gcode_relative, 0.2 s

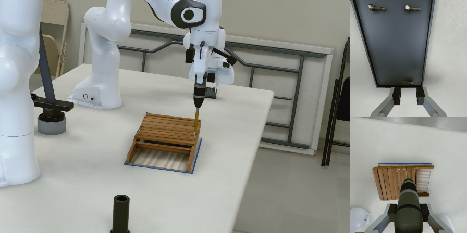R 522 -18 278, 0 0 -100, 11 -99 0, 37. L 446 656 39, 0 0 -100, 99 14 0, 25. Camera 830 -1692 751, -21 92 -34, 97 25 8

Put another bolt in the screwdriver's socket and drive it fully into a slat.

T1 G91 G1 X0.0 Y-0.2 Z-1.2 A0.0 B0.0 C0.0 S1.3
